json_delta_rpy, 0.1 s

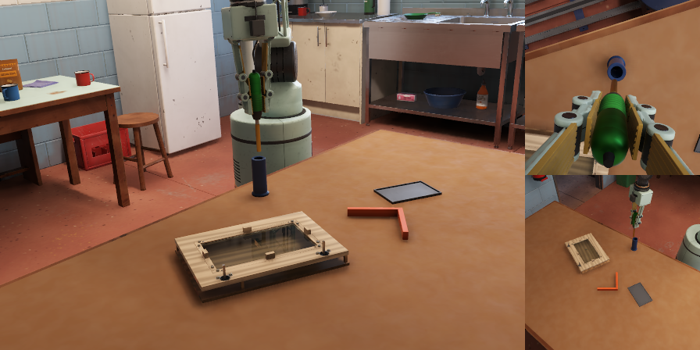R -187 -511 257, 0 -8 -100, 100 9 0, 31. Base. Camera -544 -1841 574, 25 90 -35, 96 -28 -5

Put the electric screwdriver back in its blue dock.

{"arm": {"position": {"x": -0.6, "y": 2.7, "z": -2.0}, "grip": 0.11}}
